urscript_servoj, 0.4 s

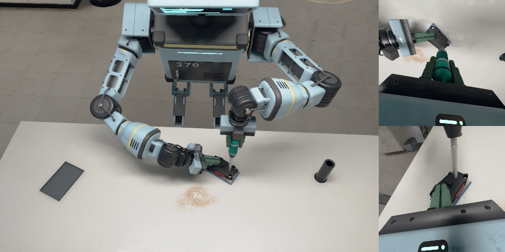R joints 90 23 -83 85 -59 46 -72, 467 80 51, -23 86 -46, 97 26 0, 2. L joints 120 33 -79 104 92 -100 71, 493 133 207, 1 0 -100, 0 100 0, 32. Torso joints 378. Base. Camera 1127 16 1073, -63 -4 -78, -6 100 0
servoj([1.5660, 0.3956, -1.4409, 1.4783, -1.0258, 0.8020, -1.2481]) # right
rq_move(250) # right
servoj([2.0889, 0.5763, -1.3846, 1.8105, 1.6132, -1.7501, 1.2374]) # left
rq_move(181) # left
set_torso([0.378])
set_base([0.000, 0.000, 0.0000])

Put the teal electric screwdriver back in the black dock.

servoj([1.5616, 0.3926, -1.4445, 1.4674, -1.0295, 0.8047, -1.2545]) # right
rq_move(241) # right
servoj([2.0744, 0.5752, -1.3911, 1.8087, 1.5988, -1.7397, 1.2343]) # left
rq_move(255) # left
